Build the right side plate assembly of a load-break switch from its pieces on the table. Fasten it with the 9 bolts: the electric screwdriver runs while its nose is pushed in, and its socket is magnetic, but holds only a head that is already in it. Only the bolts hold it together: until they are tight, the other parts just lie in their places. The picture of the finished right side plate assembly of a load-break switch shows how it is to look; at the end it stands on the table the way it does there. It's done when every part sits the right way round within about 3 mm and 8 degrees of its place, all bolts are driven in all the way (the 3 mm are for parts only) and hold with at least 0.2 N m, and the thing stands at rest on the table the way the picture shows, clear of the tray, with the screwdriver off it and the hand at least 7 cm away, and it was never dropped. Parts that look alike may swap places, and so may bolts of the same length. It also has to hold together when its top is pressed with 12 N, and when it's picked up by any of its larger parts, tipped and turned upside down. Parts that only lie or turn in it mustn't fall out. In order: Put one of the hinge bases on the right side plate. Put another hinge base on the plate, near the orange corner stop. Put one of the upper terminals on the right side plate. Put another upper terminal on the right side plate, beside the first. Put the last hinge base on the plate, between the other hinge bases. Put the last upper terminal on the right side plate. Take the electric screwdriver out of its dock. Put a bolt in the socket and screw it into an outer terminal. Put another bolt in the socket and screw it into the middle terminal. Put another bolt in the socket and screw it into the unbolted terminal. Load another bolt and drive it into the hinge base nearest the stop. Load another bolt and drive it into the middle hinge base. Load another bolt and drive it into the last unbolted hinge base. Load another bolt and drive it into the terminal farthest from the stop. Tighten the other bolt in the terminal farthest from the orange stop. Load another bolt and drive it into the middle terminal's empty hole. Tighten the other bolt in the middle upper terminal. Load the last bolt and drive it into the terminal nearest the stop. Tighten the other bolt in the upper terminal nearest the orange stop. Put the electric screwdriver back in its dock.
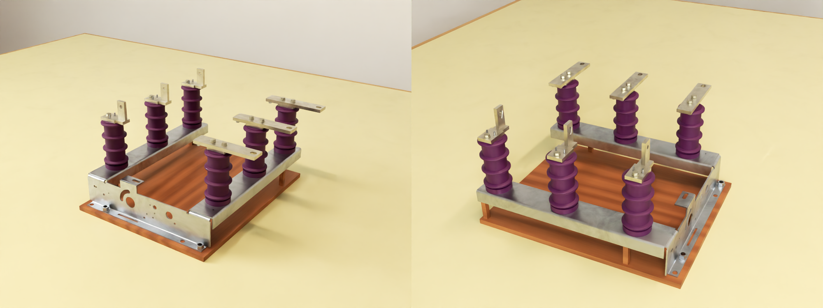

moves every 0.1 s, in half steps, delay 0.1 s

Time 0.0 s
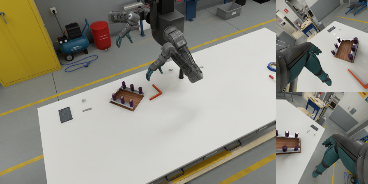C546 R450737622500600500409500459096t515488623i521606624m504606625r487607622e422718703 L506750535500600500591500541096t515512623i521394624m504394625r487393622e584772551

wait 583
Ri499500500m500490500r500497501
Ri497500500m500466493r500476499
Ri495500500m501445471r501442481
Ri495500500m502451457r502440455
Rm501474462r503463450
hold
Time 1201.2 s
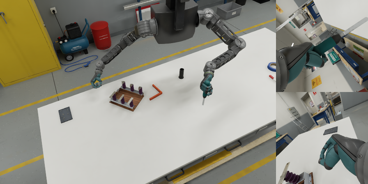C546 R387807567543550425411508455000t518539606i519550607m507543570r490540562e456751663 L595749479535506406594495535000t536438603i519465571m506466571r491469565e668740593

hold
hold
Lm500490485
hold
hold
Lm501490485
Lr500489491
hold
hold
hold
hold
Li502491485
hold
Lm500490485r499489491
hold
hold
hold
hold
Lr498489490
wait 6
Lm499490485r499489491
hold
hold
hold
Lm500490485
R500500498t500501500 L500496500
R499498488500498502500t501492510i498509510m499500501r500500501 L500486500
R497498472499496506500t499471519i495534519m499500502r500500503 L500474500
R494494450501494512500t498457516i494551514r500500504 L500452498
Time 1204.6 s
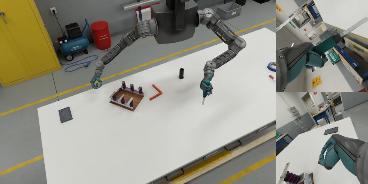C546 R386807565543551425411507454000t518534612i518555614m506543570r490540562e456751662 L595747480535506406594495535000t536438603i520465571m505466571r491469565e668739593

R489492431502490518500t500460506i498541505m500500502 L500432498
R483486414503490522500t498476499m500500503 L500412498
R479480404504490526500i502508498e449496453 L500400498i501491485m501490485r500489491
R474474403506494525500t498496499i501503499 L500394498
R467468409506498525500 L501400498
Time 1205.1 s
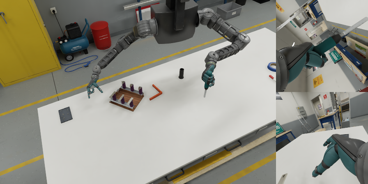C546 R382804544539561431416492446070t515489623i515604624m506543574r490540566e447753652 L595726479535506406594495535000t536438603i520465571m506466571r491469565e671729589

R460462413506500525500 L500410500e508442482
R453458419508504525500 L500422500
R447452429510508524500 L500442500r499489490
R446448439509510520500e431418455 L498462500
R451452452508512517500e451434459 L498484500
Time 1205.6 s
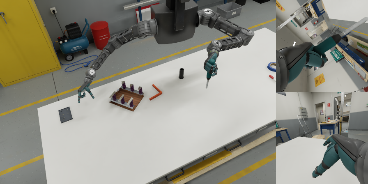C546 R369793522522573435418478447072t515488623i515605624m506543574r490540566e428742639 L595705479535506406594495535000t536438603i519465571m506466571r491469565e673715584

R456456463507512513500e478478468 Lm500490485
R456458472507514511500e503522470 L502500500
R443448477508520508500
R430438484510526508500
R424434494512530505500 Lr498489491
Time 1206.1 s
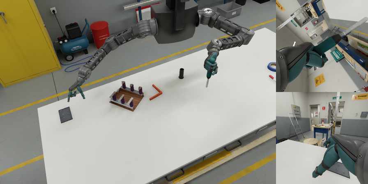C546 R354780514505579439414473457072t515488623i515605624m506543574r490540566e423737629 L595704479535506406594495535000t536438603i519465571m506466571r491469565e672714584

R428436508513534501500
R435446520514534497500
R443452528514534490500
R452460539513532486500
R462468544512530483500 Lm499490485
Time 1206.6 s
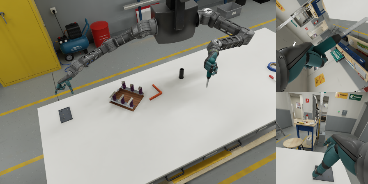C546 R336765519492586450403480483072t515488623i515605624m506543574r490540566e421736619 L595704479535506406594495535000t536438603i519465571m506466571r491469565e672714584

R473478550513530478500
R481484550511528477500e488476495
R489492548509524479500 Li502491486
R495496540510518481500
R501498529506512484500 Lm500490485r500489490
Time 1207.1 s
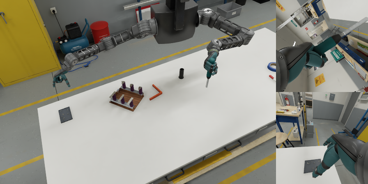C546 R330760533498592460400500507072t515488623i515605624m506543574r490540566e418731617 L595704479535506406594495534000t536438603i520465571m505466571r491469565e673714584

R500500518503508489500
hold
hold
Lm500490485
Lr499489491
hold
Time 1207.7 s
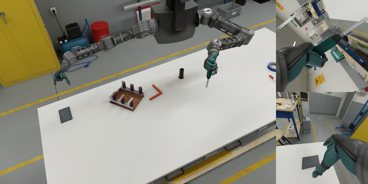C546 R331760536502592462401507512072t515488623i515605624m506543574r490540566e417729617 L595704479535506406594495535000t536438603i520465571m505466571r491469565e672714584

hold
R500500500 Li502491485
Lm501490484
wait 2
R500504500 L500502500
R500512500 L500510500
R500522500e499522502 L500520500r498489491e500522500
R500532500e498534500 L500530500i501491485m500490485
R500538500e498544500 L500540500
